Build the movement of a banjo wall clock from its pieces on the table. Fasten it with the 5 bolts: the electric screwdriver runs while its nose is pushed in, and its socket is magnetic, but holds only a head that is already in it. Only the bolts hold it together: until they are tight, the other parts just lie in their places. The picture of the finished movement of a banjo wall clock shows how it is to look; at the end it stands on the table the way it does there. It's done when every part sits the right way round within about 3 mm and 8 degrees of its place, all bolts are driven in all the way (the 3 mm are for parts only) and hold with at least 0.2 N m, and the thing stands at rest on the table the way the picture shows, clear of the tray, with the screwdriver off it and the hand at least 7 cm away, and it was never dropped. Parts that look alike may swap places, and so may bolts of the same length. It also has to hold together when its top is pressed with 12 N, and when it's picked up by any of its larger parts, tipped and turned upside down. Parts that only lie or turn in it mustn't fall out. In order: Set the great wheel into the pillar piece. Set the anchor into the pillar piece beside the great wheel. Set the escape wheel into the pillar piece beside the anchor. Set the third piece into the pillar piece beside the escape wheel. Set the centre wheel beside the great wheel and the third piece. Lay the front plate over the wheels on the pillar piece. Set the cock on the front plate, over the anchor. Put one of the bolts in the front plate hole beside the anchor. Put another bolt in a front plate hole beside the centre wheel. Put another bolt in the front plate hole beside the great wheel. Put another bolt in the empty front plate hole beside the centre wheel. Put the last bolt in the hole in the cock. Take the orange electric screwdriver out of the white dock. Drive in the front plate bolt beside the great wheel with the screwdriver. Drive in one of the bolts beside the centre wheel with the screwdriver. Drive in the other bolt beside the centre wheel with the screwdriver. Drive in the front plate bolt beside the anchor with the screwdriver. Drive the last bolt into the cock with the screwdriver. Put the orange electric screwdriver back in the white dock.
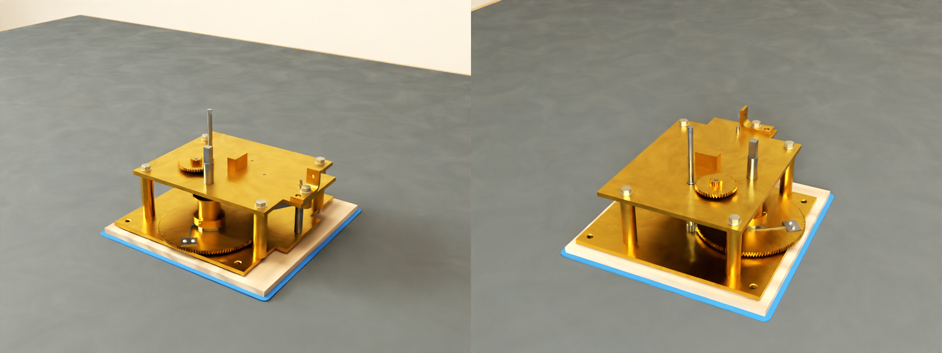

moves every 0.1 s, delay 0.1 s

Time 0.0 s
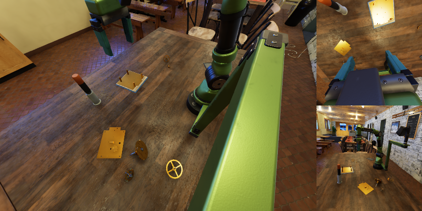C556 R465552344500600500554500584094e542506340

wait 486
R502498496500498499500
R506494489499496498500
R507496480498492496500
R506503473498489494500
R503511465498486492500
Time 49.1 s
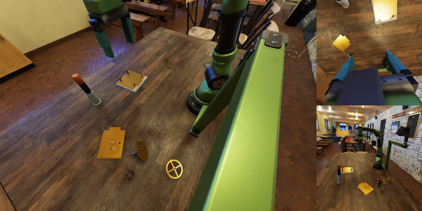C556 R468551338505600499547499588094e542506339

R500517460498484492469
R497522458497484491500
R494525458497484491460
R492527458498485492460
R491528459499486492460
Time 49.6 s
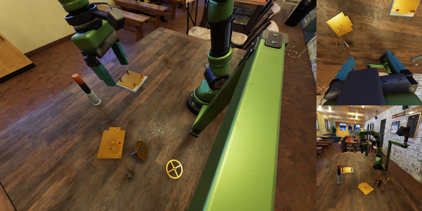C556 R467562316521598498519498598086e532510335

R490528460499487493465
R489528461499488493500
R490529460499489494500
R491531459499489494500
R492532461499490495500
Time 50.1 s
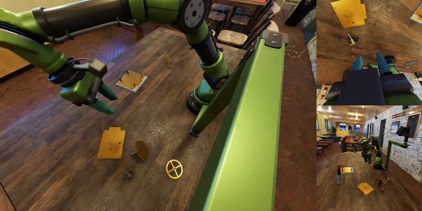C556 R461577295534594504496498600044e515522326

R495534464500491495500
R496537465500491495500
R496540466500492496500
R498542469500493496500
R502544473500494497500e488535483
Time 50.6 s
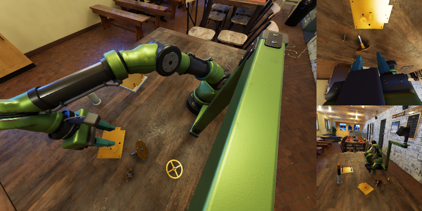C556 R459597275541590510479499598044e502542311

R507543479500496498500
R511540487499497499500e494510502
R511533493499498499500
R508523497
R505512499
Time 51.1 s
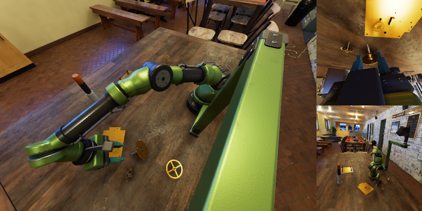C556 R463617268544589513472500596044e498553307

R502504500500500500500
hold
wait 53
R500501500500500500492
R503507501
R507515502500499500479
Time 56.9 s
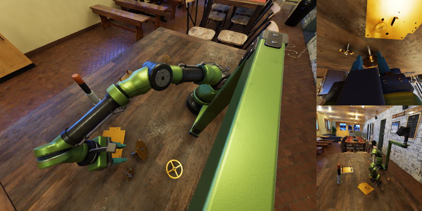C556 R464620267544589513472500596044e498553308

R511520503500499499500
R512523503500500499494
R510520503
R507516502
R504509501
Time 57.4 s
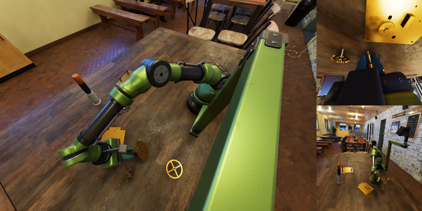C556 R470631269545588513472500596022e497552310

R502505501
hold
R500501500
R501501500
hold
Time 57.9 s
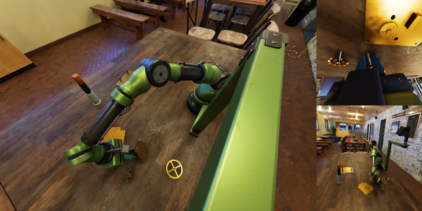C556 R471633269545588513472500596022e497552311

R501501500
Re498502503
R500501501500499500478
hold
hold
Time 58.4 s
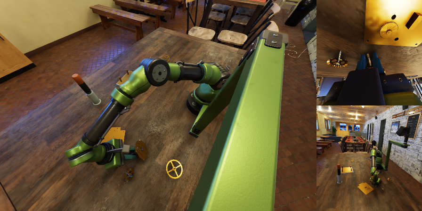C556 R471633269545588513471500596022e496553312

hold
hold
hold
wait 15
R500496500
R501487500
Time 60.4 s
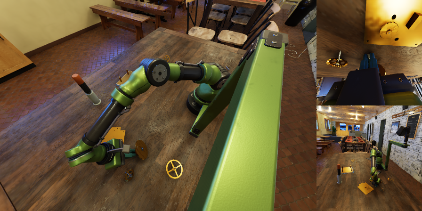C556 R471634269545588514471500596007e496553312

R500478503500503500500
R499474509500508500500
R497477515500513501500
R496485520501516502500
R495492523501518501500
